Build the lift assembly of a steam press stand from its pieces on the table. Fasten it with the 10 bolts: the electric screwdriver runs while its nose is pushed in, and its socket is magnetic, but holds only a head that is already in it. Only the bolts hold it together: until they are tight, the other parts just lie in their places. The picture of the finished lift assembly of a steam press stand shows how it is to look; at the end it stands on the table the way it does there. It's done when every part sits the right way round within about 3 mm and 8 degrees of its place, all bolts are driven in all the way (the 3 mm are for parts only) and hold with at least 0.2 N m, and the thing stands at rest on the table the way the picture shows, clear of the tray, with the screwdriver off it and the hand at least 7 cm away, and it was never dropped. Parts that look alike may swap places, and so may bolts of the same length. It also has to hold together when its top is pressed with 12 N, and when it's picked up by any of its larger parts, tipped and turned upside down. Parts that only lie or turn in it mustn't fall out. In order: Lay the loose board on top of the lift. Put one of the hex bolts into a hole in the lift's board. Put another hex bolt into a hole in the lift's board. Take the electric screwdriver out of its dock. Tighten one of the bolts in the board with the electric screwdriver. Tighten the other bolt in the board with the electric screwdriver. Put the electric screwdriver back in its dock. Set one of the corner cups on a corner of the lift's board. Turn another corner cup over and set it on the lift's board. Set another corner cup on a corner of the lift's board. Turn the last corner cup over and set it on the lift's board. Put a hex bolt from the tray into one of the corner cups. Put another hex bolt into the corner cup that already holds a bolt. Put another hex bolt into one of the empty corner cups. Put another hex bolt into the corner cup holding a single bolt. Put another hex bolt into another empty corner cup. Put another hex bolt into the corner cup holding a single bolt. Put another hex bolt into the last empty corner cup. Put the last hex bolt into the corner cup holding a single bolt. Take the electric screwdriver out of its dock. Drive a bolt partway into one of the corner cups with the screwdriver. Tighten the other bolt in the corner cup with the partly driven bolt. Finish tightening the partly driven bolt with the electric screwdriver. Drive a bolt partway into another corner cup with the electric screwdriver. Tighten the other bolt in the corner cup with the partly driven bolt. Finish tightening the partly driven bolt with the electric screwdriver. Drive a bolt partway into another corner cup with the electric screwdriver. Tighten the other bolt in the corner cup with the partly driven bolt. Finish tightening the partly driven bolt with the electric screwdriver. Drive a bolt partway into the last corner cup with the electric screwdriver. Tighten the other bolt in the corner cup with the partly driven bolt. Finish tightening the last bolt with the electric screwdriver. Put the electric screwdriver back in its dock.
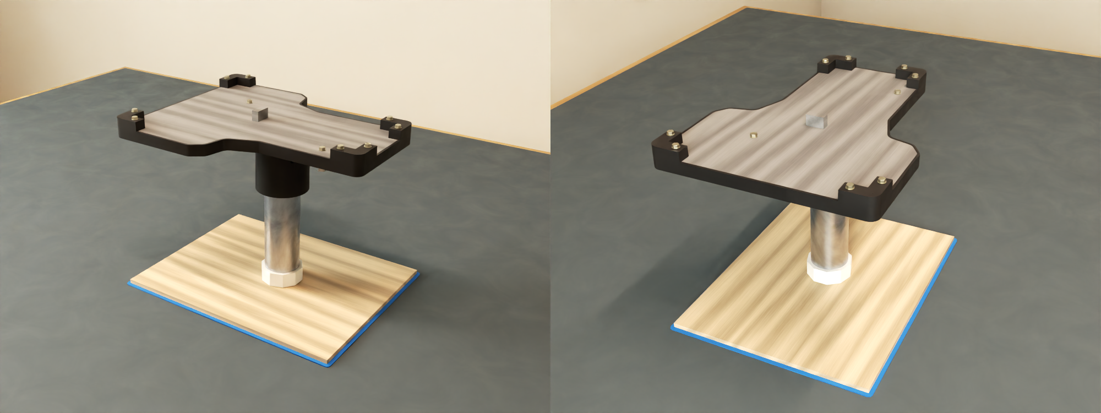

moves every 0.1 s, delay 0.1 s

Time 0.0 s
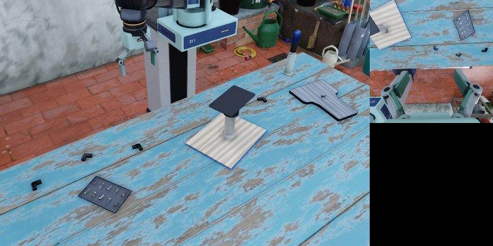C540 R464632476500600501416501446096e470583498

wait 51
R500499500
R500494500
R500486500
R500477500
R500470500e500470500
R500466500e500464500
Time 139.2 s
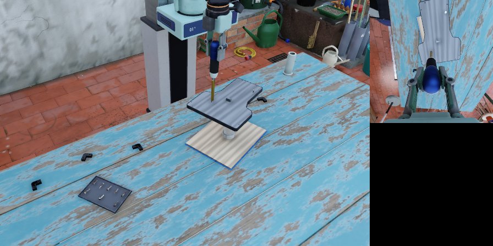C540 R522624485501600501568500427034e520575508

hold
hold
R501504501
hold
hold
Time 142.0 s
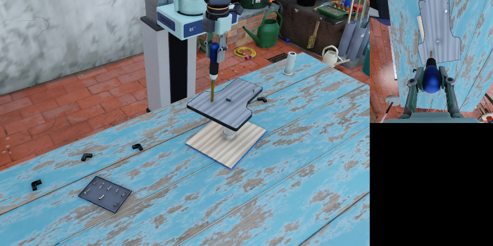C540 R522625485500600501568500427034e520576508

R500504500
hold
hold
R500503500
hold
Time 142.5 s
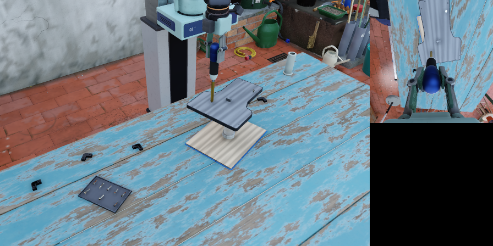C540 R522625485500600501568500427034e520576508

hold
hold
hold
R500504501
hold
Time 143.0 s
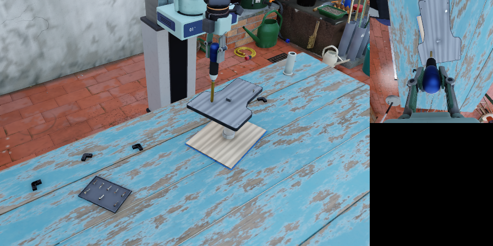C540 R522625485500600501568500427034e520576508

hold
R500503500
hold
hold
hold
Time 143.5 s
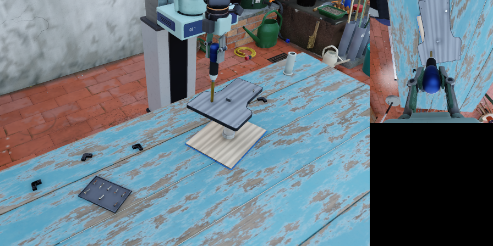C540 R522626485501600501568500427034e520576508

hold
R500504500
R501504500
hold
hold
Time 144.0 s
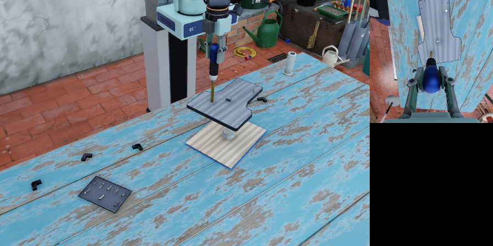C540 R522626485500600501568500427034e520576508

hold
hold
R501504500
hold
hold
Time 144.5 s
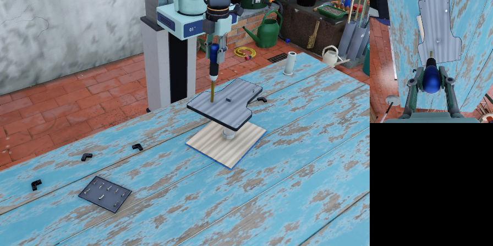C540 R522626485500600501568501427034e521577508

hold
hold
hold
hold
hold
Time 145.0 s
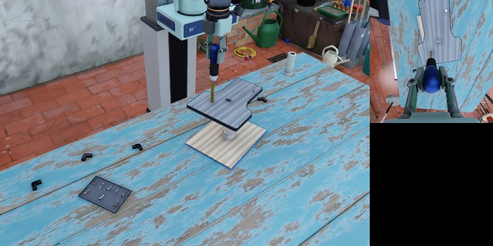C540 R523626485500600501568501427034e521577508

hold
hold
hold
hold
hold
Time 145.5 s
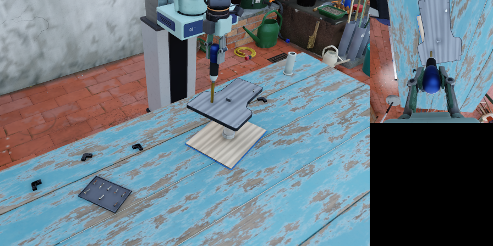C540 R523626485500600501568501427034e521577508

hold
hold
hold
hold
hold
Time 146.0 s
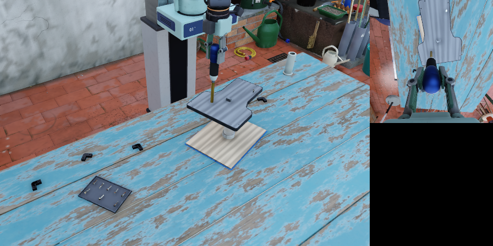C540 R523626485500600501568501427034e521577508

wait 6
R500502500
R500500500
R500497500
R501495500
R501494500
R501492501
R501492501
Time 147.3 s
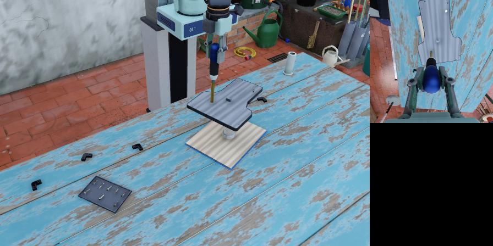C540 R523625485500600501568501427034e521576508

R506492502
R514492505
R527492512
R538495518
R549496522
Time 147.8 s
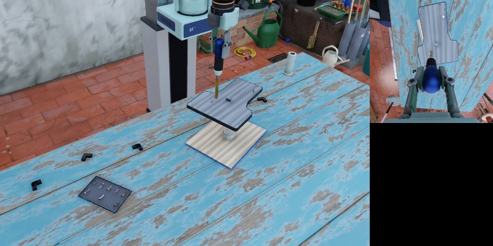C540 R527622487500600501568500427034e525573510

R556497524
R558498524
R556500523
R549501520
R539501516
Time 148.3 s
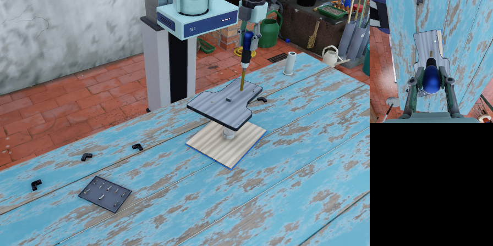C540 R552621497500600501568501427034e546572519

R524500511
R512499506
hold
hold
hold
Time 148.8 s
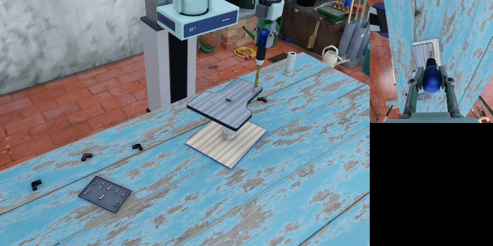C540 R563621502500600501568500427034e555573524

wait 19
R498500499
R497501498
R497502497
R497503497
R498503497
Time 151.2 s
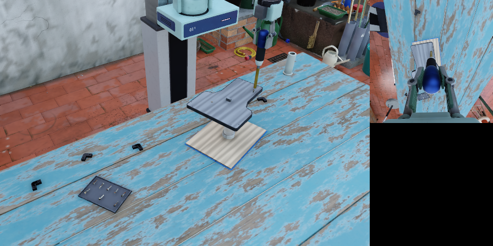C540 R562622501501600501568500427034e554573523

R498503498
R499502499
R500502500
hold
hold
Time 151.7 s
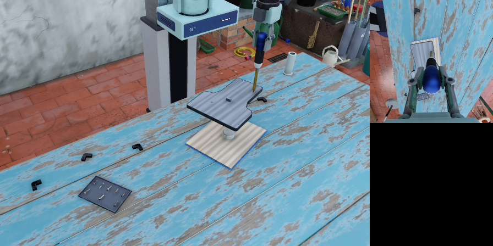C540 R561623500500600501568501427034e554575522

R500501500
hold
R500501500
hold
R500502500
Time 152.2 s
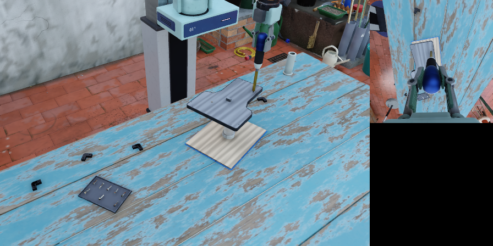C540 R561624500500600501568501427034e554575522

hold
R500503500
hold
R500503500
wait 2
R500503500
hold
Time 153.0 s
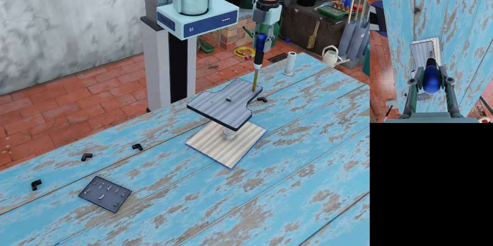C540 R561624500500600501568501427034e554575522

hold
hold
R500503501
hold
R501502500
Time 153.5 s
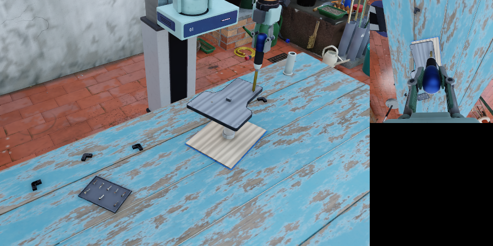C540 R561624501500600501568500427034e554576522

R501503500
hold
hold
R500503500
hold
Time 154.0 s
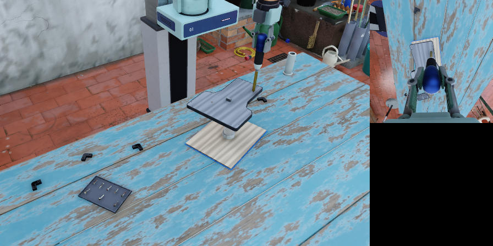C540 R561625501500600501568500427034e554576522

hold
hold
R500503500
hold
hold
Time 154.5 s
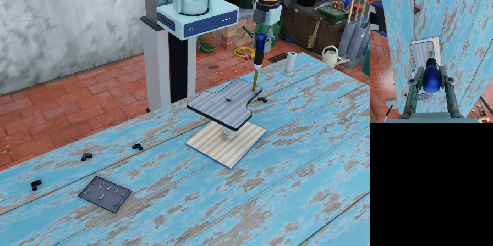C540 R561625501500600501568500427034e554576522

hold
R501504501
hold
hold
hold
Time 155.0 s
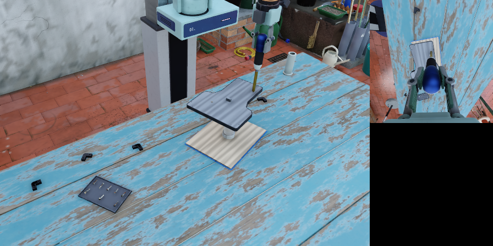C540 R561625501500600500568500427034e554576523

hold
hold
R501504500
hold
hold
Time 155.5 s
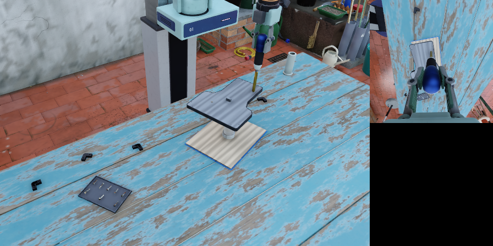C540 R562625501500600500568500427034e554576523

hold
hold
R500504500
hold
hold
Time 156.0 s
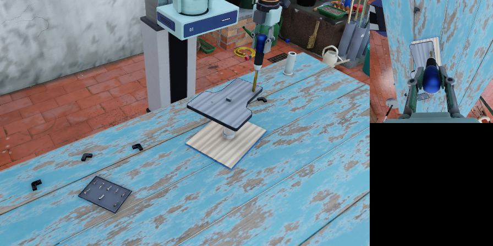C540 R562625501500600501568501427034e554576523

hold
R501503500
hold
hold
R500503500
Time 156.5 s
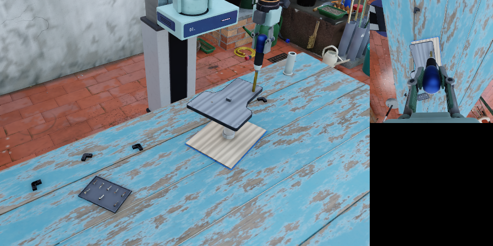C540 R562625501500600501568501427034e554576522

hold
hold
R500504500
hold
R500504500
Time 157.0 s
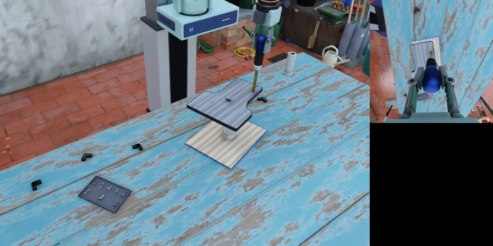C540 R562626501500600501568501427034e554577522

R500504500
hold
hold
hold
R499503500
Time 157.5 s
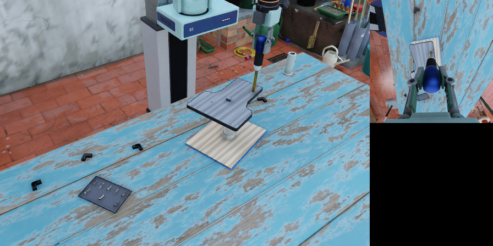C540 R561626501500600501568500427034e554577522

R499504500
R500504500
hold
hold
hold
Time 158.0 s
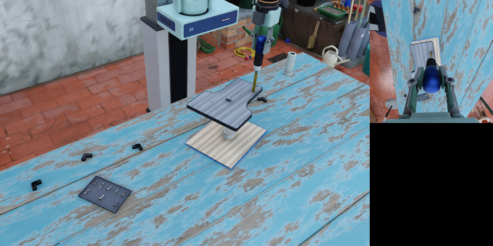C540 R561626501500600501568500427034e553577522

hold
hold
hold
hold
hold
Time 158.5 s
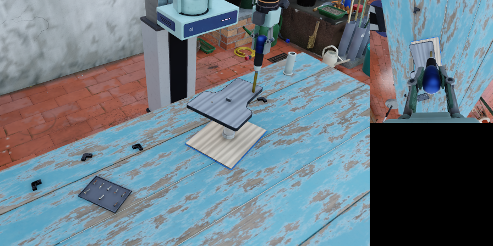C540 R561626501500600501568500427034e554577522

hold
hold
hold
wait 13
R500502500
R500500500
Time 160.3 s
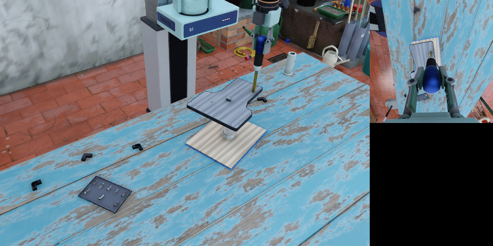C540 R561626501500600501568500427034e553577522

R500497499
R500494499
R500493500
hold
R500493501
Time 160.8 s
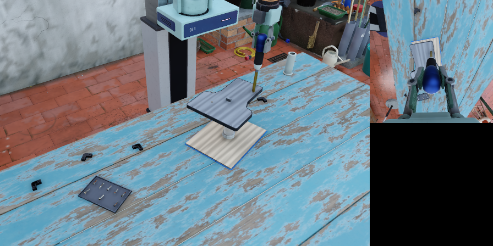C540 R561624500500600501568501427034e553576522

R501492502
R503489506
R506489512500501500500
R511492521
R517497531499502499500
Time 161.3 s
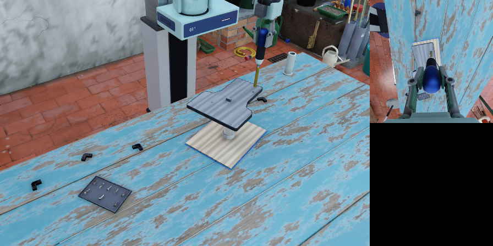C540 R563621503500600501568500426034e554572524

R525502541499502499500
R531506548498503499500
R535508551
R536509552499502499500
R535510553
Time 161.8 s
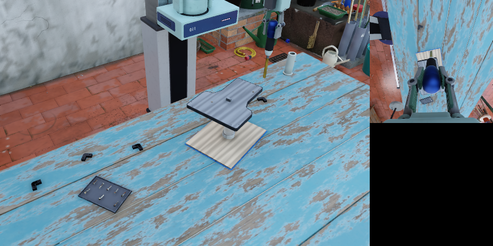C540 R576623523501600498565498424034e563574542

R532510553500501498500
R530510554
R528510555
R530509556500500499500
R532508556
